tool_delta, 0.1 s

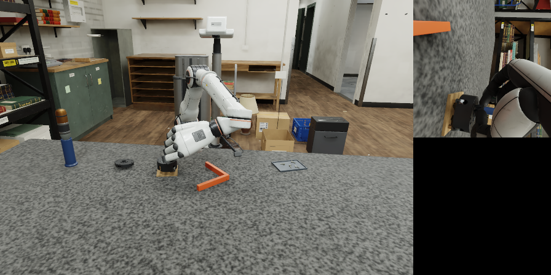R -135 422 878, -67 57 47, -62 -8 -78, 0, tips 25 51 154, 27 80 156, 9 64 89, -14 61 79, -31 59 72. Base. Camera 487, 0 36 93, 100 -1 0

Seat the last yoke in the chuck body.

R501500500500499500501t502514494i502487493m500500500r500501500l501500500 B500500500
